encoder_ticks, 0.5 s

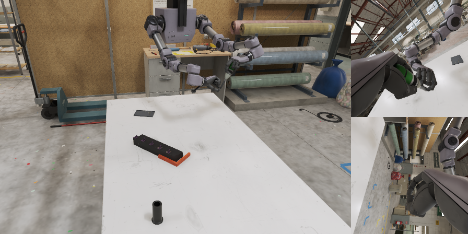R joints 43 -4 56 71 -88 -139, 646 1 269, 55 67 -51, -65 72 24, 0, tips 15 40 108, 21 51 109, 5 44 66, -12 42 59, -27 39 54. L joints 64 -1 43 67 -102 -75, 648 54 385, -6 -47 -88, 8 88 -47, 29, tips 14 -24 124, 22 -68 125, 5 -68 125, -12 -43 56, -28 -40 51. Torso joints 563. Base. Camera 1844 -993 831, -78 43 -45, 47 88 2
2537,2001,2689,2857,1050,469,0,15,40,108,21,51,109,5,44,66,-12,42,59,-27,39,54,2774,2036,2541,2809,891,1192,29,14,-24,124,22,-68,125,5,-68,125,-12,-43,56,-28,-40,51,563,0,0,2048

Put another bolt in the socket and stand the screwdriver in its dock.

2539,2001,2687,2857,1051,468,1,17,43,107,21,47,107,5,44,66,-11,42,59,-27,39,54,2751,2038,2585,2814,892,1222,14,18,-53,114,22,-54,121,4,-53,119,-12,-43,56,-28,-40,51,563,0,0,2048
